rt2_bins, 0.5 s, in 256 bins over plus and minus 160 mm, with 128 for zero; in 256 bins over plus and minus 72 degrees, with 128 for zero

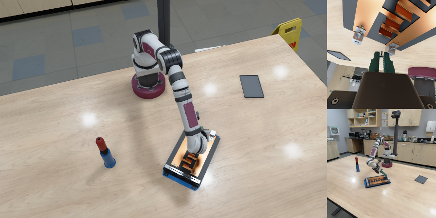R 350 132 66, -60 35 -72, -38 -92 -12, 8. Camera 839 -154 972, -57 15 -81, 29 96 -2

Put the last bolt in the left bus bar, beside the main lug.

0 125 107 112 120 137 116 254
